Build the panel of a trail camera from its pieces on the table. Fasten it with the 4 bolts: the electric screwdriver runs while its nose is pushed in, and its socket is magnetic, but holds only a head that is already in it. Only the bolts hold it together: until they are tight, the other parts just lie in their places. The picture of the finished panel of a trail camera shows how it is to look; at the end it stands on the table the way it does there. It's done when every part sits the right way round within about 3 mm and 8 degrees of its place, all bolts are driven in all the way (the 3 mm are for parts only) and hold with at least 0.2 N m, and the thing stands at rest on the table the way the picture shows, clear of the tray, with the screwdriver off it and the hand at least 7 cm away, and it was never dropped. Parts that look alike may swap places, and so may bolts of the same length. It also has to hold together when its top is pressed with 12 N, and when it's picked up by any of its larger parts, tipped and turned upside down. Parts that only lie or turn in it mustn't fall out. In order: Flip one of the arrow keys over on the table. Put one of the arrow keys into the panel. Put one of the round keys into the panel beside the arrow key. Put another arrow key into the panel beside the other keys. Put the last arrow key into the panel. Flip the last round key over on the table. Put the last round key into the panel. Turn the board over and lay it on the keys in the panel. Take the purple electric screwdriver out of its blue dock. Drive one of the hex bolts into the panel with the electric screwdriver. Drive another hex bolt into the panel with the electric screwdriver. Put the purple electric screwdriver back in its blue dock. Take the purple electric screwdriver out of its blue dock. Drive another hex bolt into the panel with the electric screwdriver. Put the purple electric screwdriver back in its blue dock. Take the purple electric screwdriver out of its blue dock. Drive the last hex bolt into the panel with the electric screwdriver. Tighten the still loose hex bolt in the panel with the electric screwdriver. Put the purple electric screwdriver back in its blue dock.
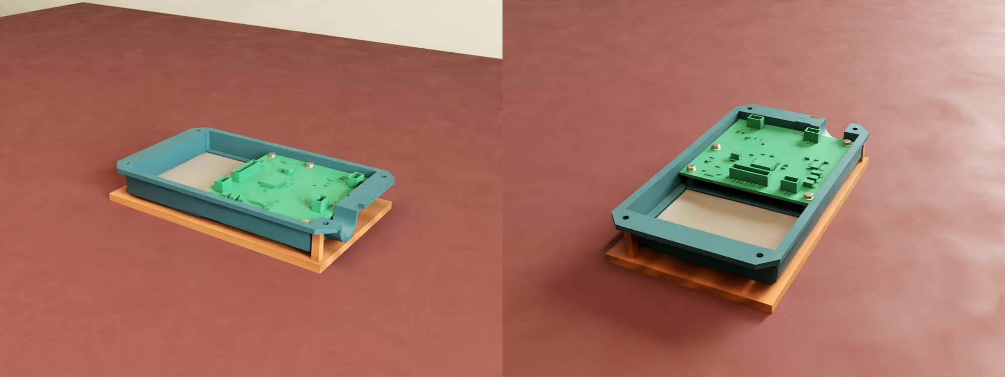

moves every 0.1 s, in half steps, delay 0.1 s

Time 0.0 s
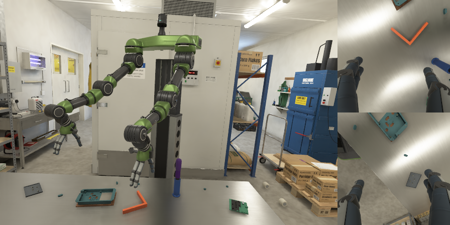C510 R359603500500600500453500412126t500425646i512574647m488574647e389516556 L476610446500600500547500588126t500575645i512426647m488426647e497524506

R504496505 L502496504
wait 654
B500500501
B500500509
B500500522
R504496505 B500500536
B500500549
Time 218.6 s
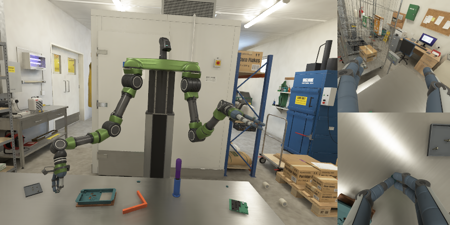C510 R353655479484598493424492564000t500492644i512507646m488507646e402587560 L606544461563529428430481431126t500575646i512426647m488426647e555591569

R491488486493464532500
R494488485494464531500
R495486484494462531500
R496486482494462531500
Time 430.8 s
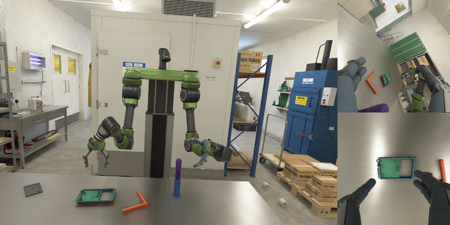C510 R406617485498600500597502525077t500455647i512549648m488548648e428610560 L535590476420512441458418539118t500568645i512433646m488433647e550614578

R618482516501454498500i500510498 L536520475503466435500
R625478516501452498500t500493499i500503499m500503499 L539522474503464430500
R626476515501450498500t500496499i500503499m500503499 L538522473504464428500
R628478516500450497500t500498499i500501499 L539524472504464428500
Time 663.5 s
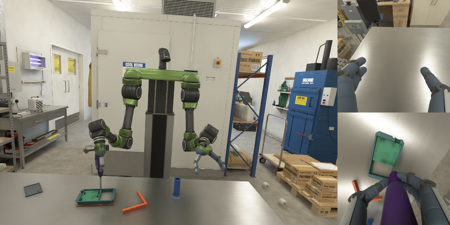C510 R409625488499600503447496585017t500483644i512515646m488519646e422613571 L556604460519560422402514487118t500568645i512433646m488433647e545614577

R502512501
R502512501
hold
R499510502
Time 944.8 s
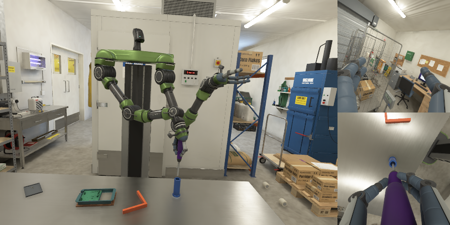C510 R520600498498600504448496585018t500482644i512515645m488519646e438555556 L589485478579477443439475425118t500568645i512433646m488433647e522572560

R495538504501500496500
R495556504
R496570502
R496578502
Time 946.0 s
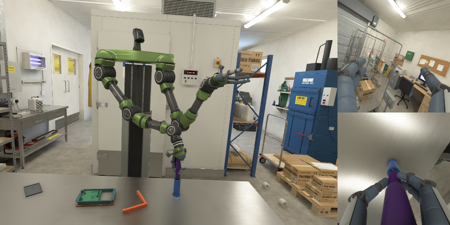C510 R519628498500600505448496585018t500482644i512515645m488519646e437556556 L589485478579477443439475425118t500568645i512433646m488433647e522572560

R499512502
R498506503
hold
hold
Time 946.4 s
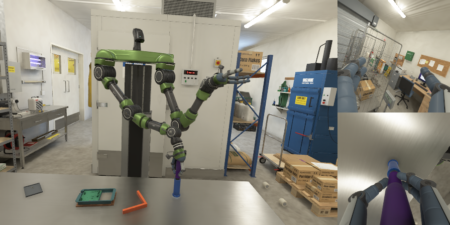C510 R520630498500600504448496585018t500482644i512515645m488519646e438554555 L589485478579477443439475425118t500568645i512433646m488433647e522572560

hold
hold
Ri500483493
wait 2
Rt500526488i500484493m500472487
Rt500520492i500488496m500476490
R498502503t500515495i500492497m500481493
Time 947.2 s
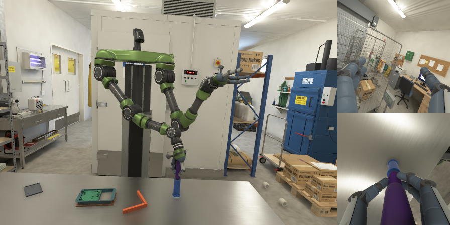C510 R520630498500600504448496585018t500482644i512515645m488519646e438554555 L589485478579477443439475425118t500568645i512433646m488433647e522572560

Rt500506498i500497499m500492497
R496502502t500500499i500501500m500501500
Rt500499500i500502500m500502500
Rt500498500i500503500m500503500
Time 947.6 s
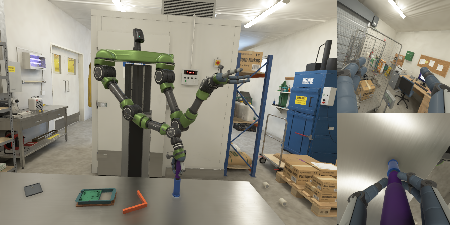C510 R520630498500600504448496585021t500480645i512516645m488520646e438554555 L589485478579477443439475425118t500568645i512433646m488433647e522572560

Rt500497500i500504500m500503500
Rt500497500m500503500
Rm500501500
Rt500497500i500504501m500502500
R499498502498500499500t500495500i500507501m500504500
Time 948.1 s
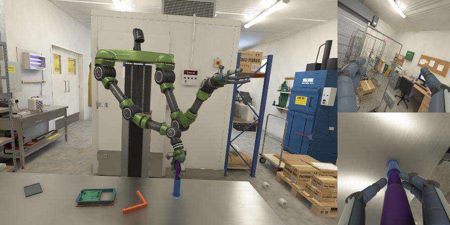C510 R520631498500600504448496585028t500477645i512520645m488524647e438555555 L590485478579477443439475425118t500568645i512433646m488433647e522572560

R500498503496500499500
R500500503493500500500t500496501
R501500506492500501500
R499500504i500502500
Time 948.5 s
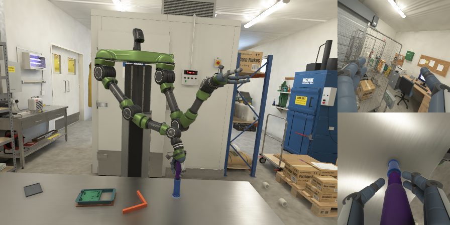C510 R520631498500600503448498585038t500472645i512526646m488527647e438555556 L589485478579477443439475425118t500568645i512433646m488433647e522572560

R499500504
hold
hold
hold
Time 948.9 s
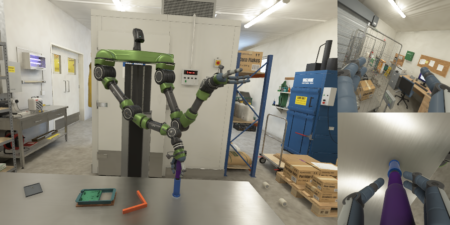C510 R520631498500600500448500585040t500471646i512528646m488528647e438555556 L589485478579477443439475425118t500568645i512433646m488433647e522572560

hold
Rt500505500i500497500m500496500
Ri500496500m500495500
Rt500506500i500496500m500495500
Rt500506500i500496500m500495500
Rt500506500i500496500m500495500
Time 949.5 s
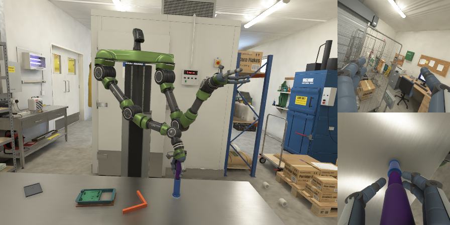C510 R520631498500600500448500585032t500475646i512525646m488524647e438555556 L589485478579477443439475425118t500568645i512433646m488433647e522572560

Rt500506500i500496501m500495500
Rt500506500i500496501m500500499
Rt500500499i500495500m500500499
Rt500500499i500494499
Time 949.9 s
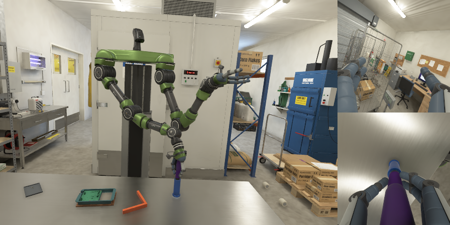C510 R520631498500600500448500585023t500481646i512520647m488522647e438555556 L589485478579477443439475425118t500568645i512433646m488433647e522572560

Rt500508497i500495498m500495499
Rt500521492i500487495m500486496
Rt500530485i500479491m500478492
Rt500532483i500477490m500476491
Ri500477490m500476490
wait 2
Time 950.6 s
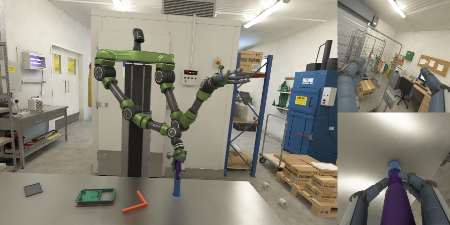C510 R520631498500600500448500585019t500483645i512518646m488520646e438555556 L589485478579477443439475425118t500568645i512433646m488433647e522572560

hold
Rt500530484
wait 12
Rm500476490
hold
hold
hold
hold
hold
hold
hold
hold
hold
Rt500519492i500486495m500485495
Rt500503499i500497499m500497499
Rt500499500i500501500m500501500
Rt500498500i500502500m500502500
Rt500498500i500503500m500503500
hold
Ri500502500m500502500
Rm500499500
Rt500495500i500504500m500501500
R498498503498500503500t500494500
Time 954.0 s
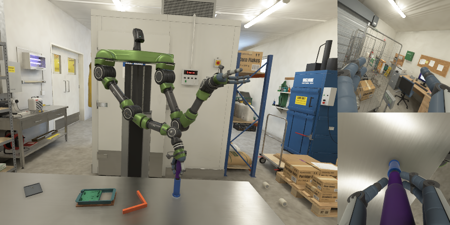C510 R520631498500600500448500585027t500479645i512522647m488524646e438555556 L589485478579477443439475425118t500568645i512433646m488433647e522572560

R499500504496500505500m500502500
R499498504495500506500i500502500
R500498503
R500498503498500503500
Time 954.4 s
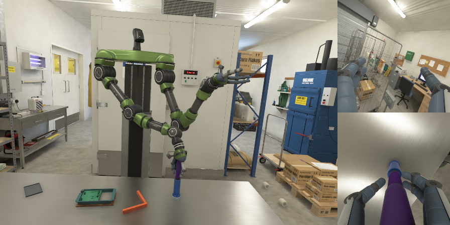C510 R520631498497600499448500585035t500473646i512526647m488525646e439554556 L589485478579477443439475425118t500568645i512433646m488433647e522572560

hold
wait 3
Rt500501500i500499500
Rt500505500i500495500m500495500
hold
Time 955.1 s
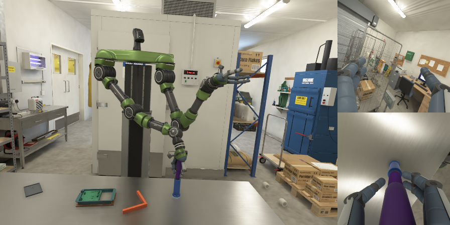C510 R521631498497600498448500585035t500473646i512526647m488526646e440553556 L589485478579477443439475425118t500568645i512433646m488433647e522572560

Rt500505500i500495500
Rt500505500i500495500m500495500
Rt500505500i500495500m500500501
Rt500505500i500499500m500501500
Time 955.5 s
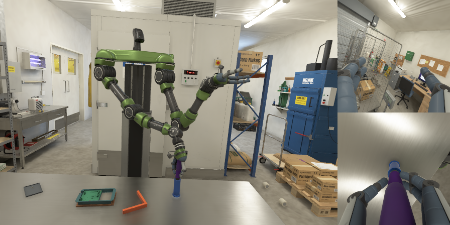C510 R520631498496600498448500585025t500479646i512521647m488521647e440553556 L589485478579477443439475425118t500568645i512433646m488433647e522572560

Rt500507497i500494498m500494498
Rt500518492i500485494m500484494
Rt500527485i500476490m500476490
Rt500528484i500475489m500475489
Rt500528485m500475490
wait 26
Rt500517493i500485495m500485495
Rt500503499i500497499m500497499
Rt500499500i500501500m500501500
Rt500498500i500502500m500502500
Rt500498500i500502500m500502500
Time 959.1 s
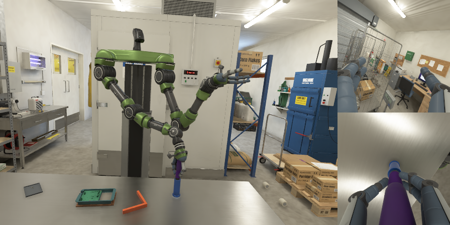C510 R520631498496600498448500585023t500481645i512520647m488521646e440553556 L589485478579477443439475425118t500568645i512433646m488433647e522572560

hold
Ri500501500m500501500
hold
R498500503499500502500t500496500i500504500m500503500
Rt500495500
R499498504498500503500t500495500
hold
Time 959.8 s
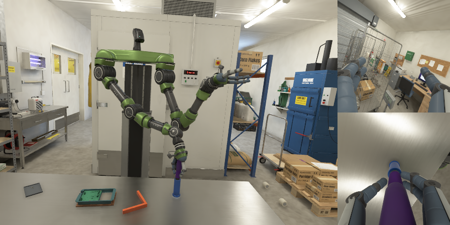C510 R521631498496600498448500585031t500476645i512524647m488525647e441553556 L589485478579477443439475425118t500568645i512433646m488433647e522572560

R501500506498500503500
R499500504
hold
Rt500499500
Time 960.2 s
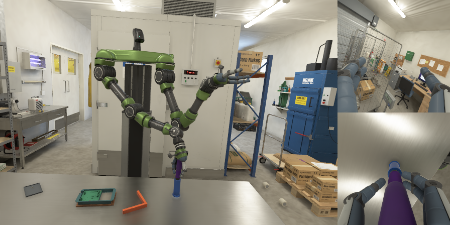C510 R521631498495600497448500585035t500474645i512526647m488526647e442552556 L589485478579477443439475425118t500568645i512433646m488433647e522572560

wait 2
Rt500501500i500498500m500498500
Rt500504500i500495500m500495500
Ri500495500
Rt500504500i500495500m500495500
Rt500504500i500495500m500495500
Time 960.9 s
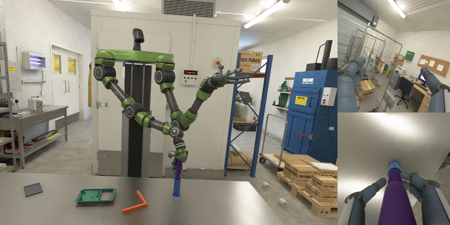C510 R521631498495600497448500585029t500476645i512522647m488521647e442552556 L589485478579477443439475425118t500568645i512433646m488433647e522572560

Rt500504501i500499500m500495500
Rt500504501m500500499
Rt500505500m500501499
Rt500508497i500491498m500492498
Rt500518491i500481493m500482494
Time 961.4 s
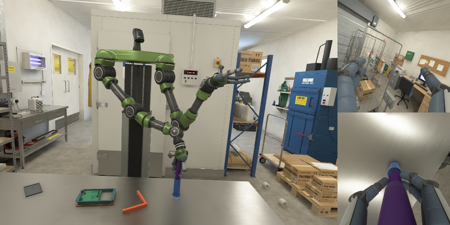C510 R521631498495600497448500585023t500481646i512521647m488520646e442552556 L589485478579477443439475425118t500568645i512433646m488433647e522572560

Rt500528485i500473489m500474490
Rt500528484m500475489
Rm500475489
Rt500528485i500475489
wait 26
R498496503
R498492503
R498482503
R498468503
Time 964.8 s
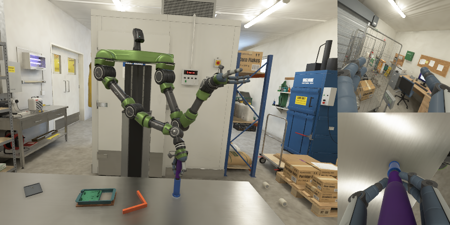C510 R521631498495600497448500585019t500482644i512519647m488518646e442552556 L589485478579477443439475425118t500568645i512433646m488433647e522572560

R496452502
R496434502
R497420500
R500408500
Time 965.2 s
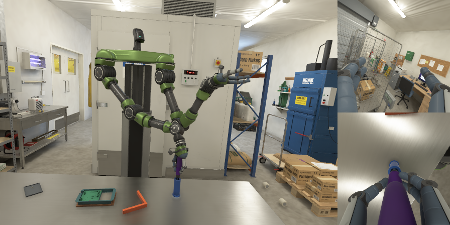C510 R521625499494600497448500585019t500482644i512519647m488518646e440554558 L590485478579477443439475425118t500568645i512433646m488433647e522572560

R502404501
R499406502
R499414502
R496434502
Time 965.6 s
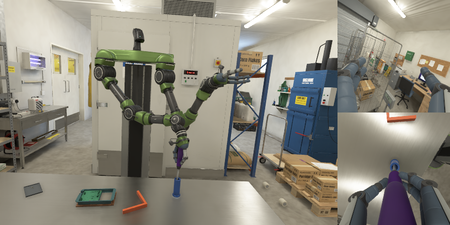C510 R521611498495600497448500585019t500482644i512519647m488518646e439555558 L589485477579477443439475425118t500568645i512433646m488433647e522572560

R496454502
hold
hold
hold
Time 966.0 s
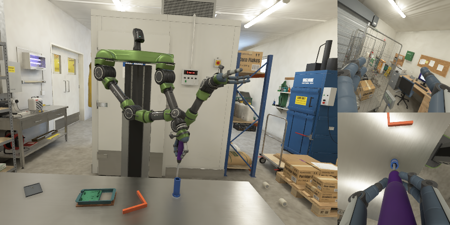C510 R521602498494600497448500585019t500482644i512519647m488518646e439555558 L589485478579477443439475425118t500568645i512433646m488433647e522572560

hold
hold
hold
hold
hold
hold
hold
hold
hold
Ri500474488
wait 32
R490496503
R480498503500504500500
R460500503500508500500
